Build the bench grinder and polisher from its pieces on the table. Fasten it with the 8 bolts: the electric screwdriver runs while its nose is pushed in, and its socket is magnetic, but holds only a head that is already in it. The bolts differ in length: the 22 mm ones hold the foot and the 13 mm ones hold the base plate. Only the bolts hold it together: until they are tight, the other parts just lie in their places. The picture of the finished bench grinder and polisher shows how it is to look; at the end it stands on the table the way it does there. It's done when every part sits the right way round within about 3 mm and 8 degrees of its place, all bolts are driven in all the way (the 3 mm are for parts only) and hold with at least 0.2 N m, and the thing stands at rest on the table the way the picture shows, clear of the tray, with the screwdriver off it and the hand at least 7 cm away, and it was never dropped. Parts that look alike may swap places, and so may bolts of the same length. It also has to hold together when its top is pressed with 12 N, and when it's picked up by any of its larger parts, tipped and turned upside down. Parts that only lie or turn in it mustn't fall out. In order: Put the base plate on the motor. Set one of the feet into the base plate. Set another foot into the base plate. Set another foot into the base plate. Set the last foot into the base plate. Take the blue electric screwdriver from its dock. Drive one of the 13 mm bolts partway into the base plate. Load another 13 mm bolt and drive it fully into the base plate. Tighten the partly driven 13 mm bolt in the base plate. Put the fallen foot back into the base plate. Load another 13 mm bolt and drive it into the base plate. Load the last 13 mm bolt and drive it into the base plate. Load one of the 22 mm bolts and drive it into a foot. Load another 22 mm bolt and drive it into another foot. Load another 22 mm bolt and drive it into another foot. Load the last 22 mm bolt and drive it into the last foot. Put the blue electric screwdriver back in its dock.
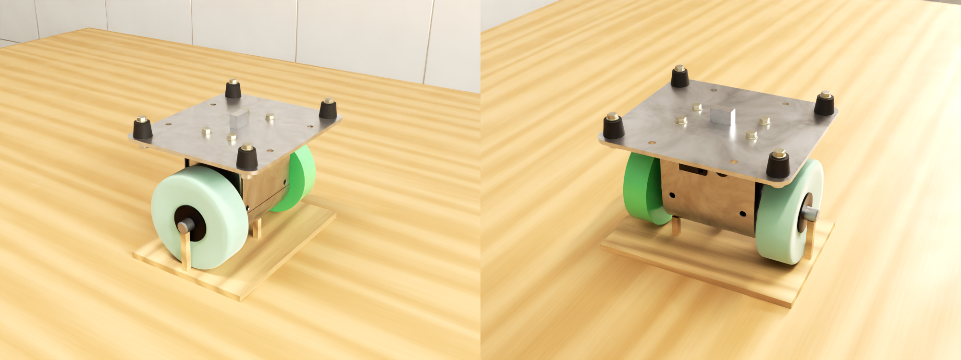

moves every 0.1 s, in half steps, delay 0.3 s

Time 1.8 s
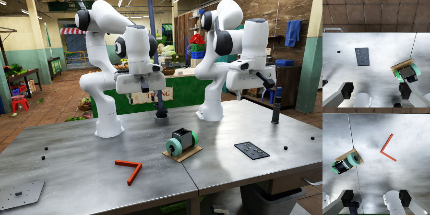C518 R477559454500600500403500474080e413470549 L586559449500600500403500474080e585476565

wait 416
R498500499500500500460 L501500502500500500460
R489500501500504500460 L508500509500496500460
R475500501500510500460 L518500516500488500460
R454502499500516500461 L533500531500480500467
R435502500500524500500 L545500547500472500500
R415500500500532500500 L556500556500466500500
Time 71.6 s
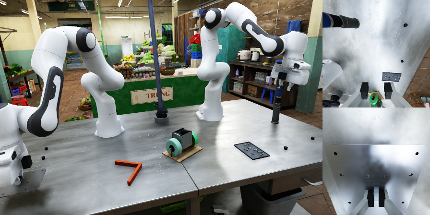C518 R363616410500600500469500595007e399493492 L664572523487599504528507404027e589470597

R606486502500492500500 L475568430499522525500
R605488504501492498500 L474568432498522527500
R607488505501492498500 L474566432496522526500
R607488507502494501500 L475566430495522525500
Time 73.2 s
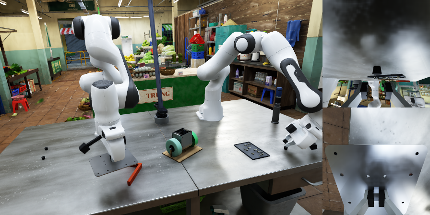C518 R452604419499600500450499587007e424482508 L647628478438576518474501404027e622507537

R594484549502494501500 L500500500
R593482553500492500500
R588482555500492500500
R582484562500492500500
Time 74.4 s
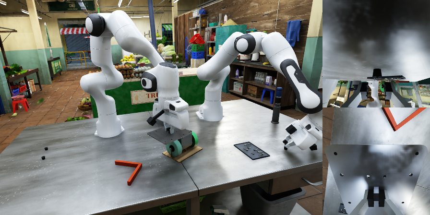C518 R506595457499600501438499578007e434478523 L646629478438577517474501403027e622508537

R544518576501494498500
R527542550
R513554525502498501500
R505542506
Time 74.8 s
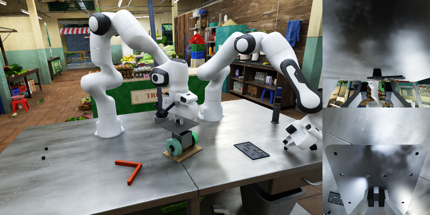C518 R517594476500600501434499575007e435476529 L647629478438577517474501403027e622508537

R500524500
hold
hold
R501498498
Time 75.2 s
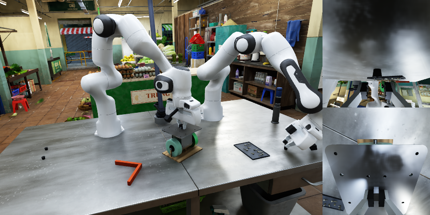C518 R520603481499600501433498574007e440479526 L646629478438577517474501403027e622508537

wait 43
R502502501 L500504500
R501506502 L499510498
R501506502 L499516498
R502506501 L498514499
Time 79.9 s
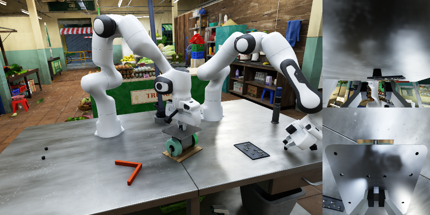C518 R520604481499600501433499574007e441479526 L647629478438577517474501403027e622508537

R500504500 L500510500
R500504500 L500506500
hold
R500500500
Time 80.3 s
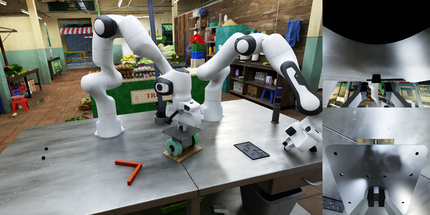C518 R520605482499600501433499574007e441480525 L646632478438577517474501403027e622510536

hold
L501500498498500499473
hold
L500500500
hold
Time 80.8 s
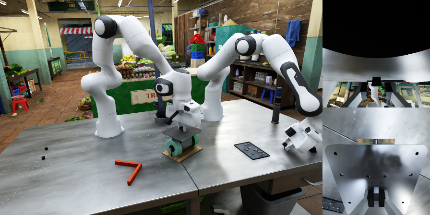C518 R520606481499600501433499574007e442480525 L646632478438577517474501403027e623510536

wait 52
R500502500500500500520
hold
hold
R500500500
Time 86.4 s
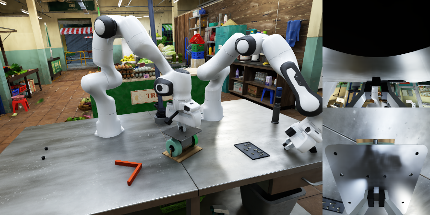C518 R520606482499600501433499574007e442480525 L646632478438577517474500403015e622510536

hold
hold
R500496500 L500496500
R500486500 L498488499
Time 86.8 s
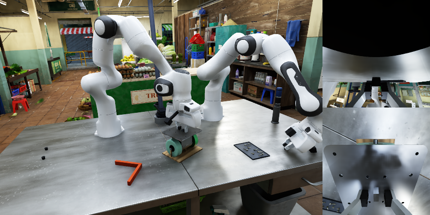C518 R520606482499600501433499574027e442480525 L646632478438577517474500403015e622510536

R502470501501498498500 L498470499499500502500
R504450499501494496500 L496450501499502504500
R511442499502488492500 L487434502498506508500
R519448499502478486500 L474430505497512516500
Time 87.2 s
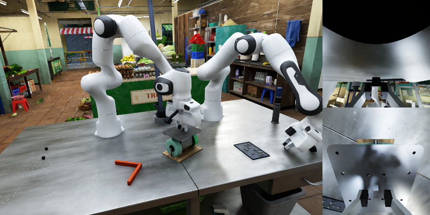C518 R520604482499600501433499574027e441480525 L646631478438577517474500403015e622509536

R522464502503470482500 L462436508495518525500
R524478503502470480500 L458448508493520529500
R525488501502470478500 L455458510492518533500
R527490502500470477500 L453464509492518533500
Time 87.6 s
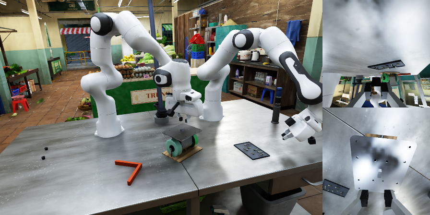C518 R523593482507600503424504565027e436477529 L642617478433572519468495405015e620503540

R527488502499470477500 L456468508490518535500
R527488502497470476500 L454468507490518535500
R525490501496470478500 L455470510490514535500
R525490501496470478500 L455468510488512534500
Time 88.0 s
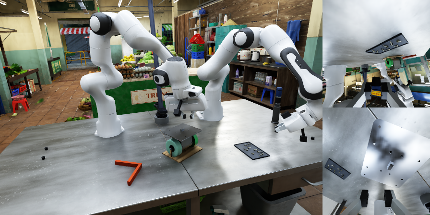C518 R529590482522597507413517546027e435476530 L632608480422557525458481411015e621501542

R526490504494470477500 L453468509488512534500
R525488501493472475500 L455470510488512534500
R525488501493472475500 L456470508488510534500
R525488501490474476500 L456468508487510536500
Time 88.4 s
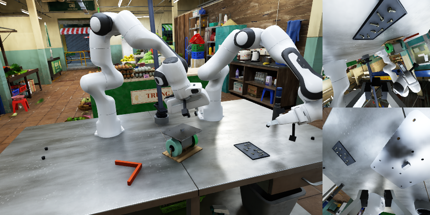C518 R534587482536593511409533524027e435476529 L622601482413539530455462419015e623502542

R525488501490474476500 L456468508485508535500
R527488502490474476500 L456470508485506535500
R525490499488474476500 L456468508486504533500
R526490504487474475500 L456468508488504534500
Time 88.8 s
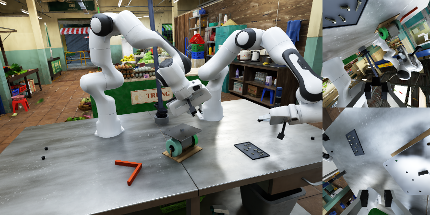C518 R540585483550585514414550503027e436477528 L613595484408519534461443427015e625504543

R525488501485476475500 L456468508485502535500
R525488501485478475500 L456470508485502535500
R525488501485478475500 L456468508487500536500
R525486501485478475500 L456468508487500536500
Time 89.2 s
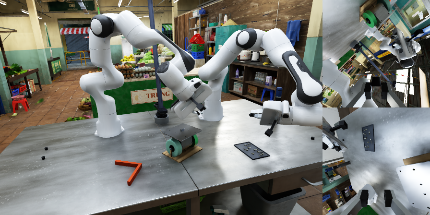C518 R545582483562576517426565481027e437478525 L603588485407499536475428435015e626504543

R524488503483478474500 L458468508488498534500
R525490499483480474500e499510475 L458468508488496534500
R525488501481482473500 L458468508488494534500
R523488500481482472500 L460470507488494534500
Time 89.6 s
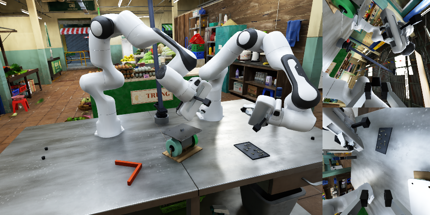C518 R550580483573566520444574462027e437479522 L593581487410479537496417444015e627506542

R525486501481482472500 L465474506490494528500
R523490499481484473500 L476482503494494521500
R525488501479486473500 L485488502497496512500
R524488503477488472500
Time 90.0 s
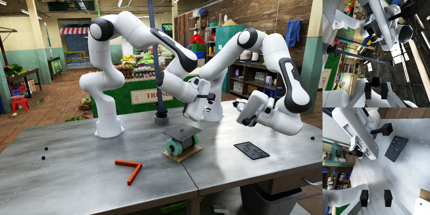C518 R556577484582553523467576444027e437481518 L584574489416461537519414453015e627507542

R524488503477488472500
R525488501477488472500 L500500500500500500500
R523490499477490472500 L500500500
R525488501477492472500
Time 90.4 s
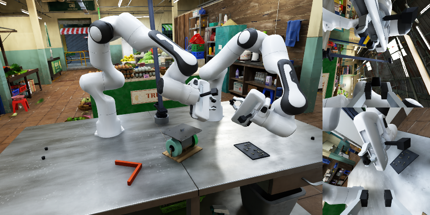C518 R561575484589539524488570430027e438483514 L582572489418455536527415455015e628507542

R530488503479492473500
R543494509483494478500
R545500509488498484500
R536502511
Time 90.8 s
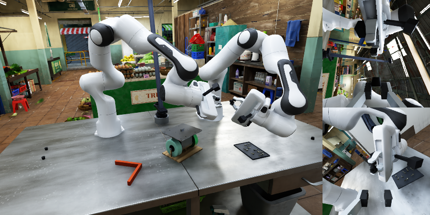C518 R567572484594525525507557418027e440486510 L582572489418455536527415455015e628507542

R519504506
R509502505
hold
R500500500
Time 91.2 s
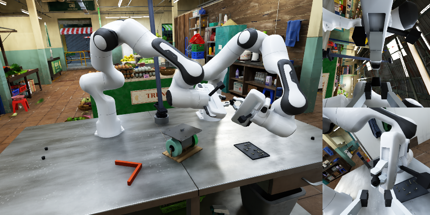C518 R575572486595517526514549414027e444490506 L581572489418455536527415455015e628507542

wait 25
R502500501
R508500502
R513502504
R517502505
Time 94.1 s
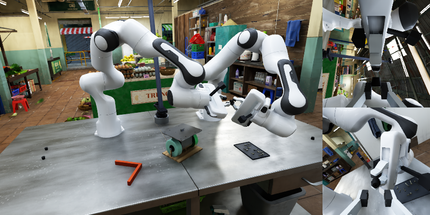C518 R576572486595518525514550414027e444491506 L582572489418455536527415455015e628507542

R518502503498502499500
R516502503
R512502503
R508500502
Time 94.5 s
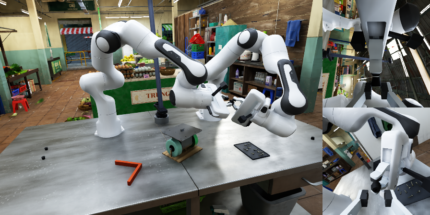C518 R579572487595517525514550414027e446492505 L582572489418455536527415455015e628507542

R504500501
R502500501
R500500500500500500473
hold
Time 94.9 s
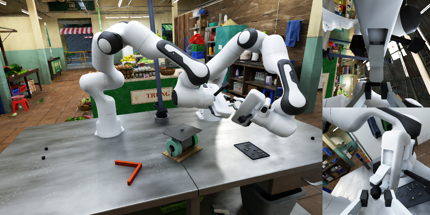C518 R581573488595518525513549414027e448493505 L582572489418455536527415455015e628507542

R500500500
hold
hold
hold
hold
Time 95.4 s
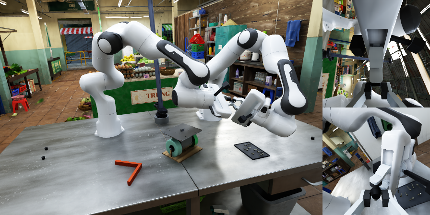C518 R581573488595518525513549414015e448493505 L582572489418455536527415455015e628507542

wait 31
L500500500500500500514
L500500500500500500512
hold
hold
R498500499 L502502499
R490498497 L511504499
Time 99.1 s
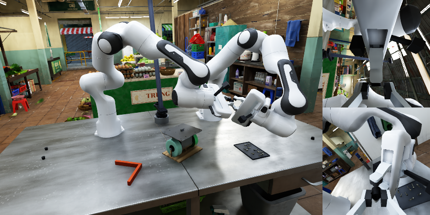C518 R581573488595518525513549414014e448493505 L582572489418455536527415455029e628507542

R479498494501500504500 L523508499
R467502492502500513500 L540514497499500498500
R462508495503502524500 L557522498498500493500
R464514496503502532500 L573528501496502484500
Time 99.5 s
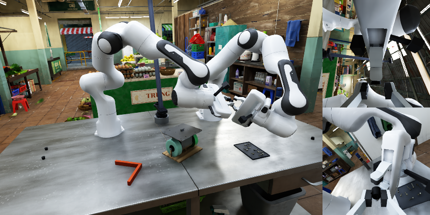C518 R580573487595518524513549414014e447493505 L582573489418455536527415455027e628507542

R470518497502502534500 L579532502495502475500
R471520498502504536500 L574532505493502469500
R473518498501506538500 L567530507491502466500
R472518496499506537500 L562526508490502464500
